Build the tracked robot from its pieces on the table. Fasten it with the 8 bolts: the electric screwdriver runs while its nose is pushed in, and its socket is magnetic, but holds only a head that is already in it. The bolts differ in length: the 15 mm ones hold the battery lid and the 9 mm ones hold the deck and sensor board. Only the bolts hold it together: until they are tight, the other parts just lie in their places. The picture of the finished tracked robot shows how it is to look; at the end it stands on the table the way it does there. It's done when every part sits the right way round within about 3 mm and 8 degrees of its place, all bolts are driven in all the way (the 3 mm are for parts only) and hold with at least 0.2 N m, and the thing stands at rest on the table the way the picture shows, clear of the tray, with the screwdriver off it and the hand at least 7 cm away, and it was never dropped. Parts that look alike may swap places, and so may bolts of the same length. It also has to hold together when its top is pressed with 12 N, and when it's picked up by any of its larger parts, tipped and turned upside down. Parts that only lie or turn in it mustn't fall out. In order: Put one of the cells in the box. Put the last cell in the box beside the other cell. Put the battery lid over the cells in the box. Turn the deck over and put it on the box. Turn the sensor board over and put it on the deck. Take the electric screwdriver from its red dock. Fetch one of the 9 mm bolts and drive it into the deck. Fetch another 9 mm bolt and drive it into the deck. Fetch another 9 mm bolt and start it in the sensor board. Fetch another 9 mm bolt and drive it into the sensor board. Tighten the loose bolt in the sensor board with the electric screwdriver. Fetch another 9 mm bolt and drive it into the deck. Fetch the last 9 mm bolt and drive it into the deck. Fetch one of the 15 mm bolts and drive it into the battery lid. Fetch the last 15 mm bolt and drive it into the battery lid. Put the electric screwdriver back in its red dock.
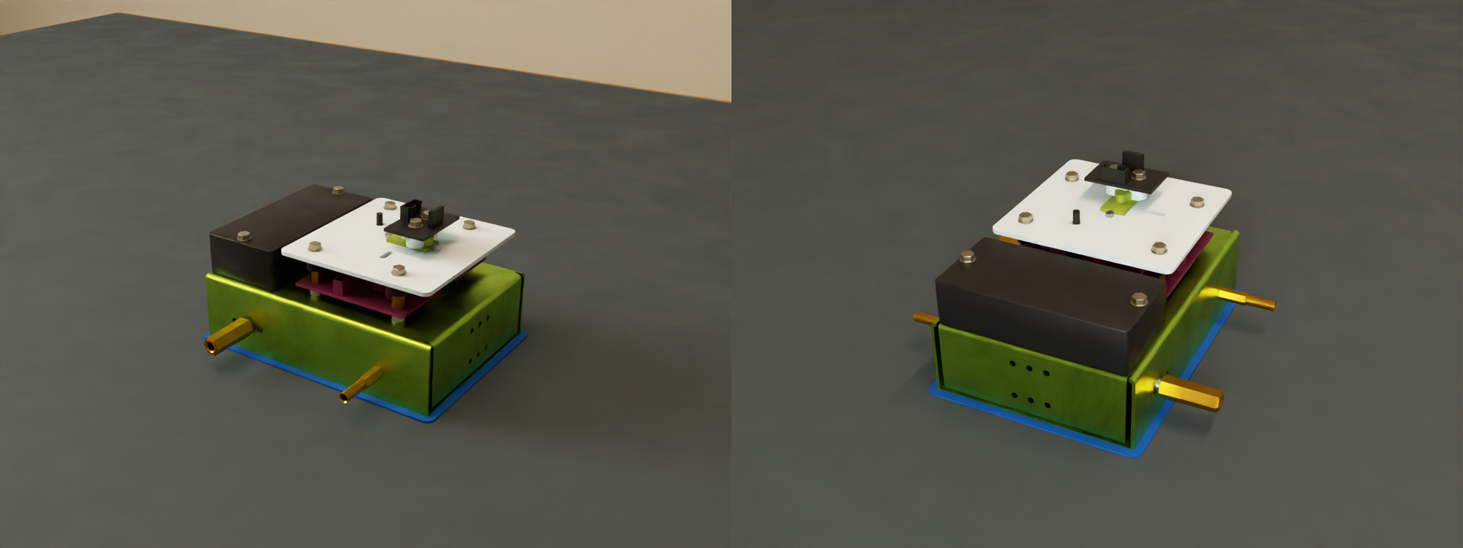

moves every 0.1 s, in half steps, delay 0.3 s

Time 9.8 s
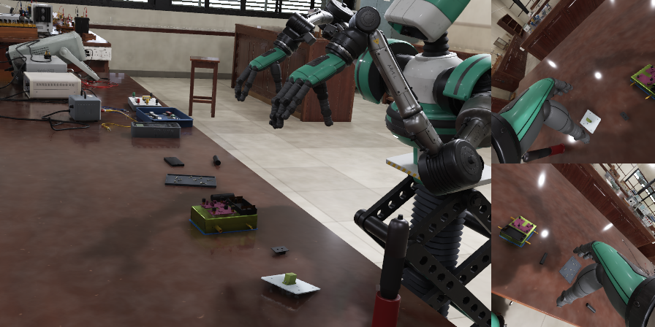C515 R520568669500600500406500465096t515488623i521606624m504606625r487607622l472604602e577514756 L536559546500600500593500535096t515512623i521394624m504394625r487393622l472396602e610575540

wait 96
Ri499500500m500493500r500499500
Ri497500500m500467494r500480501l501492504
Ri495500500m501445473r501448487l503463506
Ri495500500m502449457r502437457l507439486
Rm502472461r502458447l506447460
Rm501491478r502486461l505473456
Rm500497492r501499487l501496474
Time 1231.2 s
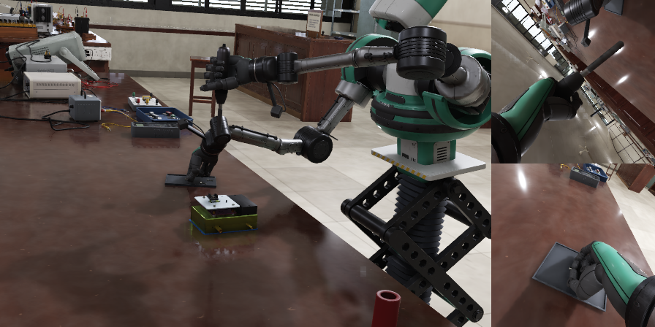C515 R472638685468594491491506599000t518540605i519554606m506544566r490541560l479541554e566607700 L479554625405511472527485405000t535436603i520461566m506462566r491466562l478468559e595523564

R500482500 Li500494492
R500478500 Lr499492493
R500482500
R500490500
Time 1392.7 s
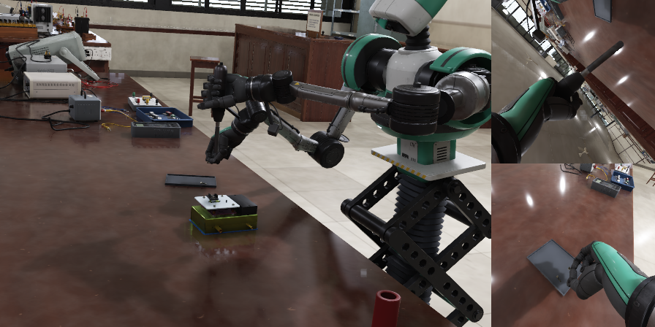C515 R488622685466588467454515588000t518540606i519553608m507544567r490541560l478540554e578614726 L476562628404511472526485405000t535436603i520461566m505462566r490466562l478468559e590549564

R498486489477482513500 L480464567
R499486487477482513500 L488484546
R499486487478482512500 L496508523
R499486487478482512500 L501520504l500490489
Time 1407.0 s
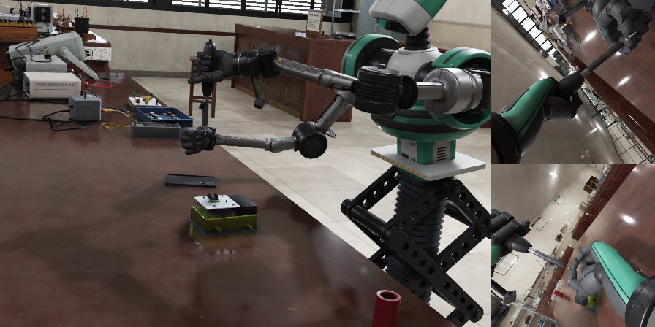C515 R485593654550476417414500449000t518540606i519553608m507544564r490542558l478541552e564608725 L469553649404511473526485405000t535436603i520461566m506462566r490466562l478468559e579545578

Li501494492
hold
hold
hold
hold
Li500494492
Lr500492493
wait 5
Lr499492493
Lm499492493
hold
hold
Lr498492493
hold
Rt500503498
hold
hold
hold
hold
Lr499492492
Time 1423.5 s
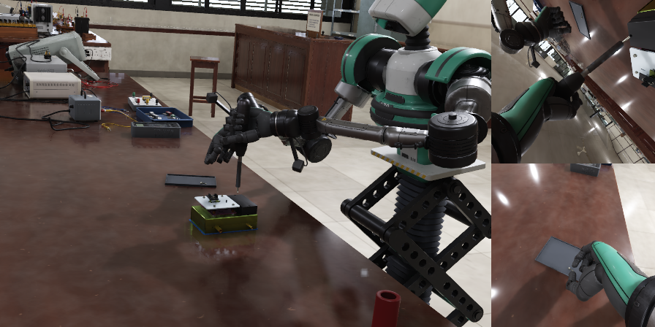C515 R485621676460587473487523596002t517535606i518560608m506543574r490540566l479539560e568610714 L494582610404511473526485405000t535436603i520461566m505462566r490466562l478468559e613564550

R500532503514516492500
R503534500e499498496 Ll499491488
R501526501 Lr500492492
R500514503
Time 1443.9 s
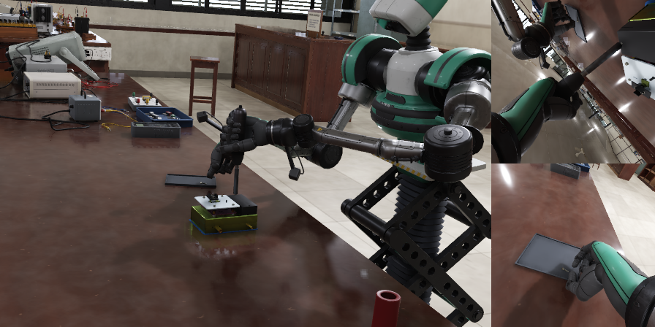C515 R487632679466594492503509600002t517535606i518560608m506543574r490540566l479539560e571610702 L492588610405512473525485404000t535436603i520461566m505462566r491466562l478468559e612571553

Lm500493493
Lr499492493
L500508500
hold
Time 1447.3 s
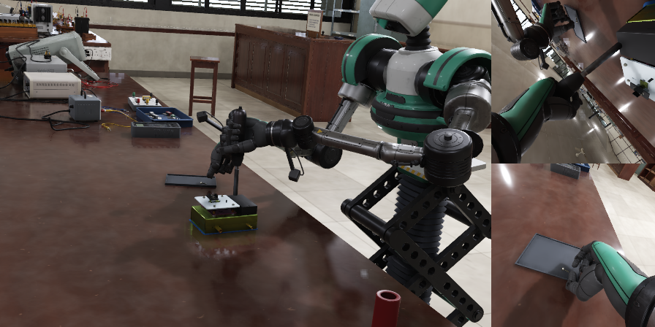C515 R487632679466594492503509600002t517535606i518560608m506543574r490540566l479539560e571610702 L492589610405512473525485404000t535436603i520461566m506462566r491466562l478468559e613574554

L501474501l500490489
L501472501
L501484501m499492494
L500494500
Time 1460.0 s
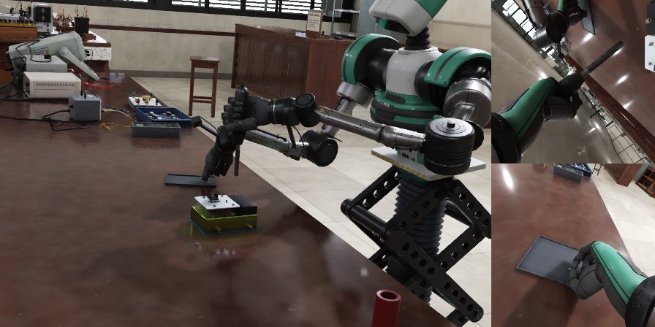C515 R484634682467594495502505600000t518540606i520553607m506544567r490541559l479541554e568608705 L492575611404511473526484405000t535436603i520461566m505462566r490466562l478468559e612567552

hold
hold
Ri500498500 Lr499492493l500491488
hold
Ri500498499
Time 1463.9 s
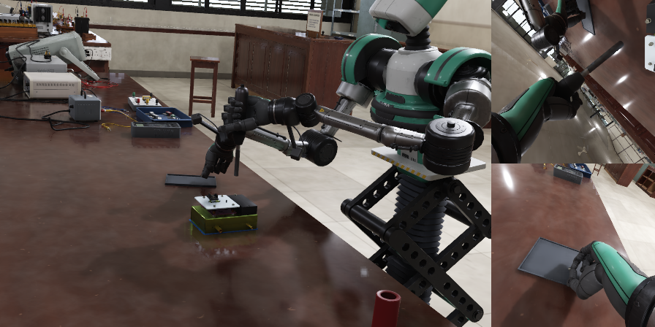C515 R484633682467594496502505600000t518540606i519553608m506544568r490541560l479541554e567608704 L492575611404511473526484405000t535436603i520461566m506462566r491466562l478468559e612567552

R503460497491488508500 L466456564
R503472497485484511500 L460448575
R502482496483482513500 L459446579r498492493
R502486493481480515500 L459446576
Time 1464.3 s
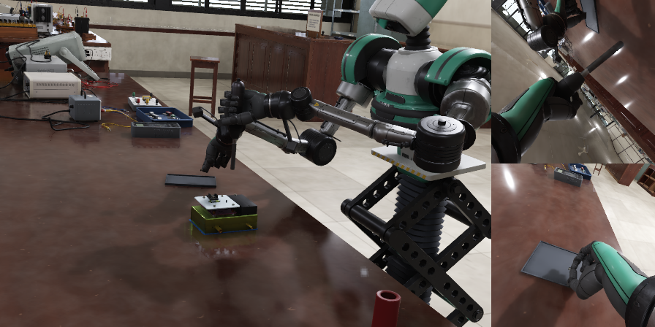C515 R484626681465593492498508600000t518540606i519553608m506544568r490541560l479541554e567609705 L487570618404511473526484405000t535436603i520461566m506462566r491466562l478468559e602566557

R500488492481480515500 L460446572
R502488493482480516500 L460446572
R502486493482480516500e520512542 L462450571
R502486493481480515500e512508554 L469464561r499492493
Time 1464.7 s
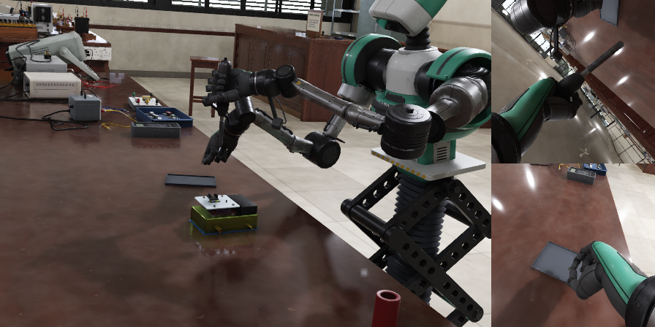C515 R484622680459588478486518597000t518540606i519553608m506544568r490541560l479541554e571611709 L479561632404511472526484405000t535436603i520461566m506462566r490467562l478468559e591563566

R502488493481478515500e509504560 L478482547l499491488
R502488490481478515500e512504557 L488504525
R502488490481480515500 L495518507
R500488492481480515500 L500516497
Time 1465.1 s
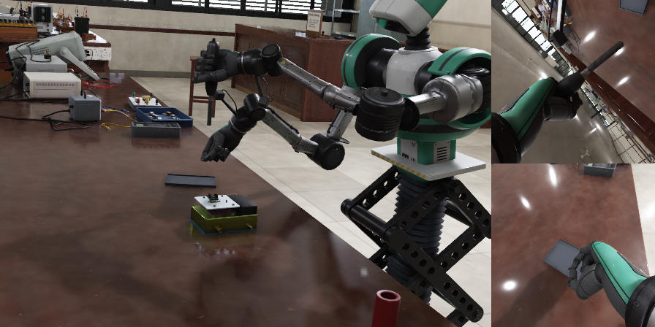C515 R483619677454579460469528591000t518540606i519553608m506544568r490541560l479541554e576614717 L471552646405511472526484405000t535436603i520461566m506462566r490467562l478468559e580557578

R502488493481480515500e535508523
R500488494482478516500
R500488494482478516500 Lr500492493
R500490494481480515500 L501498501
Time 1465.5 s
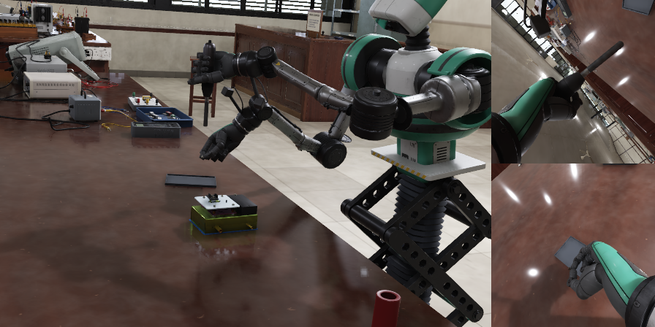C515 R483616674454566441450536579000t518540606i519553608m506544568r490541560l479541554e581615727 L469554649404511472526484405000t535436603i520461566m506462566r490467562l478468559e579559581

R500488492481480515500 Ll500490488
R500488492481480515500 Lm499492494
R500488492481480515500
R500488492481480515500
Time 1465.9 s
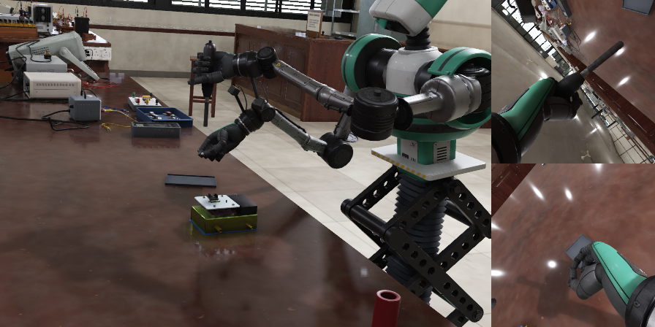C515 R483614672457554428437539567000t518540606i519553608m506544568r490541560l479541554e586616732 L469554649404511473526484405000t535436603i520461566m506462566r491466562l478468559e579559581

R499488493482480516500t501501500
R500488492481480515500 Li500494492
R500490492481480515500
R499488490481480515500 Lr499492493
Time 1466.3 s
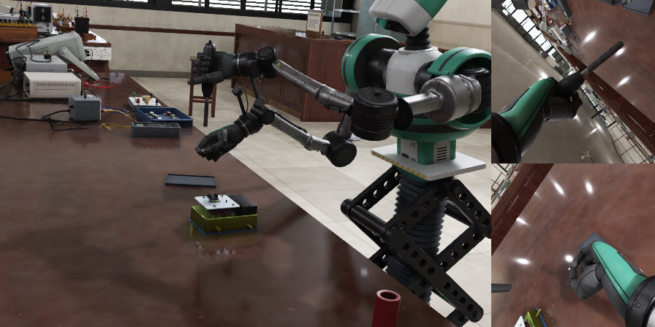C515 R483611670465537414422539549000t518540606i519553607m506544568r490541560l479541554e590615739 L469554649404511473526484405000t535436603i520461566m505462566r491466562l478468559e579559581

R497488491481478515500
R499488490481478515500
R499490490482480516500
R498488489482480516500
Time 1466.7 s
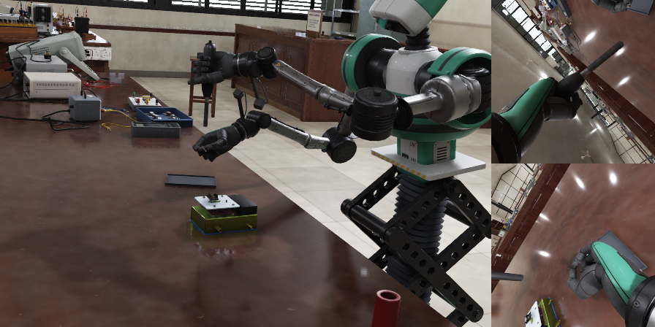C515 R483608667473523406413536534000t518540606i519553607m506544568r490541560l479541554e590613744 L469554649404511473526484405000t535436603i520461566m505462566r491466562l478468559e579559581

R498488489481478515500i500498499 Lm500492493
R497490491483480513500e459460541
R495492494483482513500e480494499
R496490490483480513500t499502499 Lr498492492
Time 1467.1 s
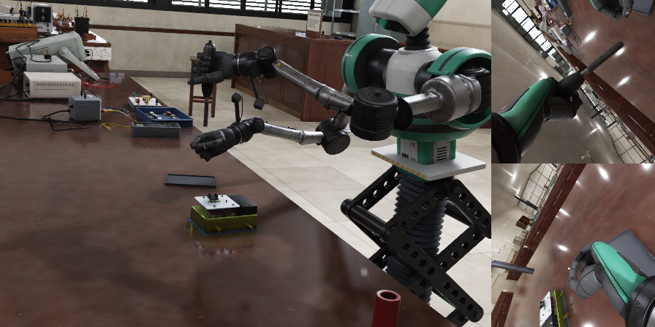C515 R483605665487508401405529515000t518540606i519553607m506544568r490541560l479541554e585608753 L469554649404511473526484405000t535436603i520461566m505462566r491466562l478468559e579559581

R498486489481480515500
R499484487480480516500
R499486487480478516500t500502499
R498486486482478516500
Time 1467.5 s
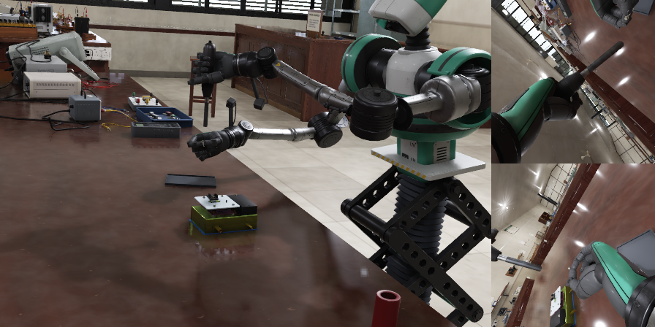C515 R483603663501494400402520498000t518540606i519553607m507544568r490541560l479541554e580606754 L469554650404511473526484405000t535436603i520461566m505462566r491466562l478468559e579559581

R498486483484480515500 Lr499492493
R501480477485486511500
R507476472490492507500
R510476472496496504500
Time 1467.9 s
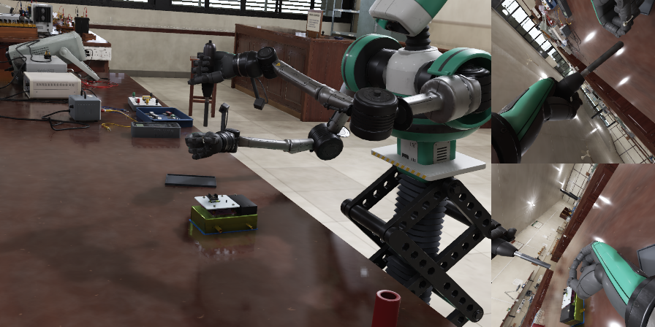C515 R483599660518481403402507481000t518540606i519553607m507544568r490541560l479541554e578612739 L469554649404511473526484405000t535436603i520461566m505462566r490467562l478468559e579559581

R508480476 Lm500492494
R505488487 Lr500492493
R503494494
hold
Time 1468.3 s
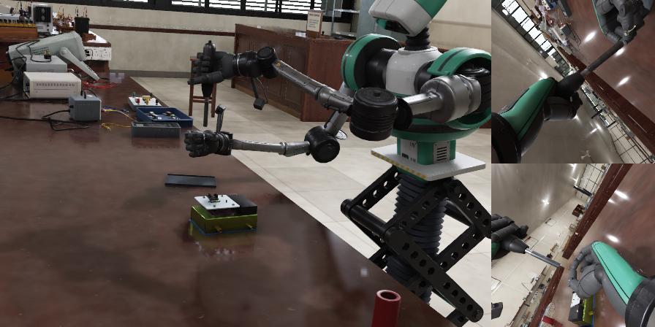C515 R484595655526475407404500473000t518540606i519553607m507544568r490541560l479541554e575612733 L469554649404511473526484405000t535436603i520461566m505462566r490467562l478468559e579559581

hold
hold
hold
hold
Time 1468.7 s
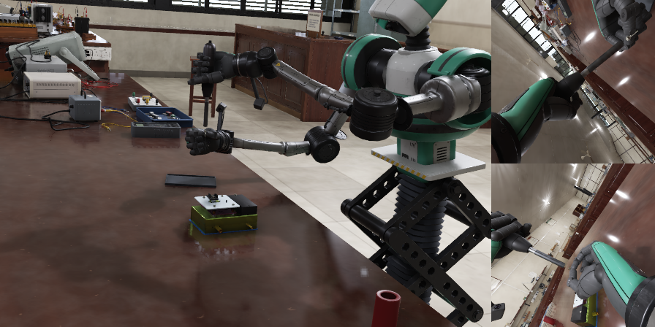C515 R484594653526475407404500473000t518540606i519553607m507544568r490541560l479541554e575612732 L469554649404511473526484405000t535436603i520461566m506462566r490467562l478468559e579559581

hold
hold
hold
Lr499492493
hold
hold
hold
hold
Lr498492492
hold
hold
hold
hold
Lr499492493
hold
hold
hold
hold
hold
Lr500492493
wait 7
Lm499493493
Lr499492492
hold
hold
Rt500503498
R501498501500508500500t500504498i500497499m500500499r500501499
R501498501500516500500m500501498r500501498l500500499
R503498500500522500500 Lm500492494
R503498500500524500500i501496498m500500498r500500498l500501498
R503498500500526500500m500500498 Li501493493r498492493
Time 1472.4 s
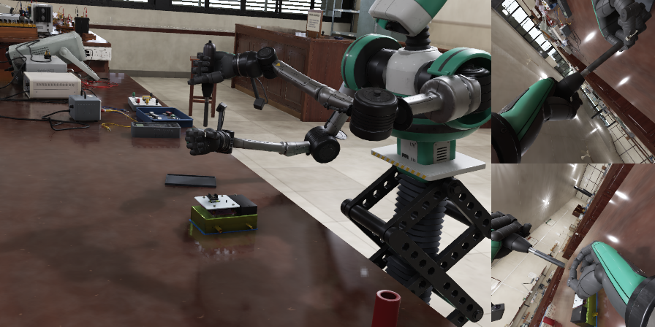C515 R484594653523476406403500477000t518541606i519553608m507544567r490542560l479541554e577613733 L469554649404511473526484405000t535436603i520461566m505463566r491467562l478468559e579559581

R501498499500526500500
R503498497500522500500r500501499 Ll499491488
R503498500500518500500e520504501
R503498500500512500500
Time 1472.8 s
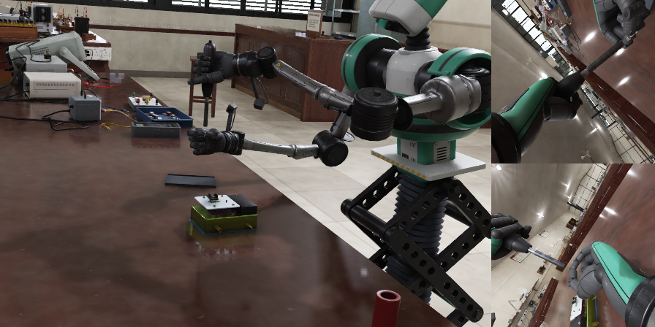C515 R484593653508476403400500492000t517541606i519553608m507544565r490542558l478541552e583615732 L469554649404511473526484405000t535436603i520461566m505462566r491467562l478468559e579559581

Li500494492r499492493
hold
hold
hold
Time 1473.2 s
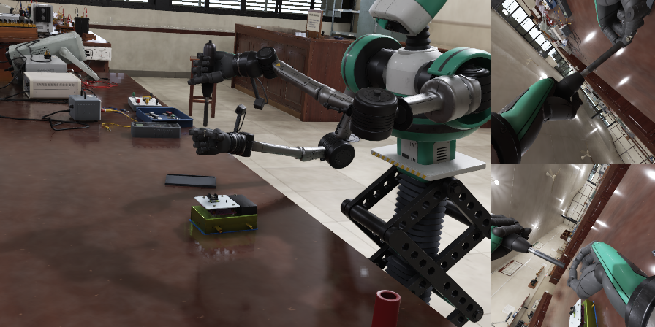C515 R484593653495476403400500506000t517541606i519553608m507545564r490543557l478542552e587616732 L469554649404510473526484405000t535436603i520461566m505462566r490467562l477468559e579559581

Ll500490488
Lr500492492
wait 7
Lr499492493
hold
hold
hold
hold
hold
Rt501503498
hold
hold
Li501494491
Rt501504498 Lr498492492
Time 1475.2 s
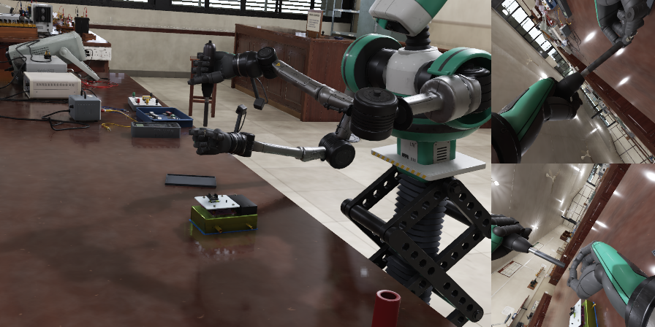C515 R484593653494476403400500506000t518541606i519553608m507545564r490543557l478542552e587616732 L469554649404511473526484405000t535436603i520461566m505462566r491466562l478468559e579559581

hold
hold
hold
Li500494492
Lr499492493
hold
hold
hold
hold
hold
Lr500492493
Lm500493493
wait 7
Lr499492493
Lm500492494
hold
hold
hold
Lr498492492
hold
hold
Ri500497497
hold
Lr499492493
Rt501503499
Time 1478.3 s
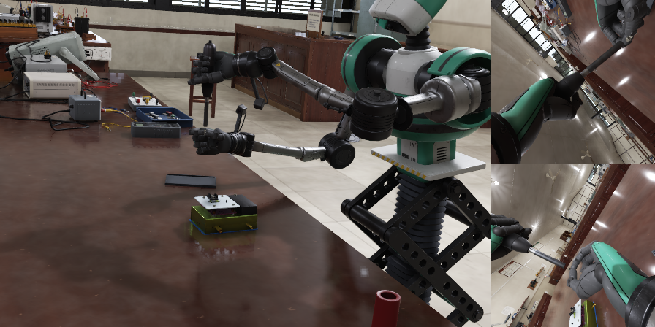C515 R484593653494476403400500506000t518540606i519553608m507545564r490543557l478542552e587616732 L469554649404511473526484405000t535436603i520461566m506462566r490467562l478468559e579559581

Ri501496498 Lm499492494
hold
hold
hold
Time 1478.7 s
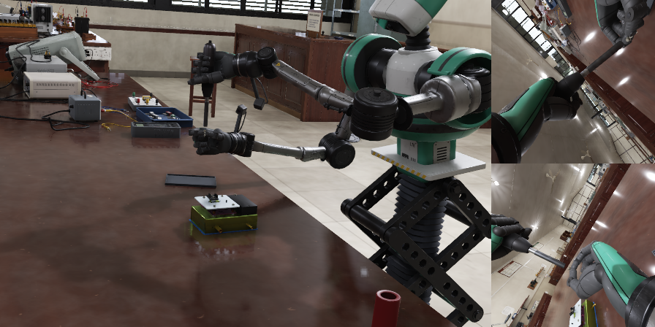C515 R484593653494476403400500506000t518541606i519553607m507545564r490543557l478542552e587616732 L469554649404511473526484405000t535436603i520461566m506462566r490467562l478468559e579559581

hold
Lr500492493
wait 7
Lm500493493
Lr499492492
hold
hold
hold
hold
Lm500492494
hold
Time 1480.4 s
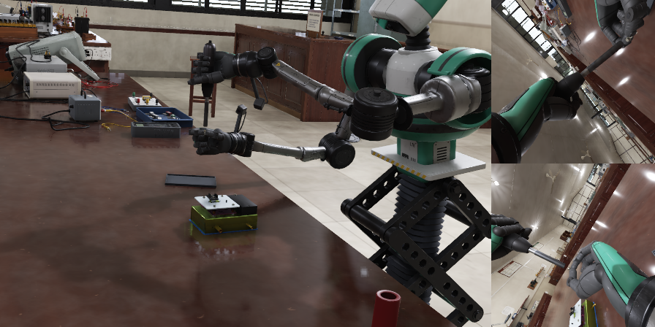C515 R484593653494476403400500506000t518541606i519553608m507545564r490543557l478542552e587616732 L469554649404511473526484405000t535436603i520461566m506462566r490466562l478468559e579559581

Lr498492493
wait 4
Lr499492493
hold
hold
Li500493492
hold
hold
Lr500492493
Ll500491488
Rt500503498
hold
hold
Li500494492
hold
hold
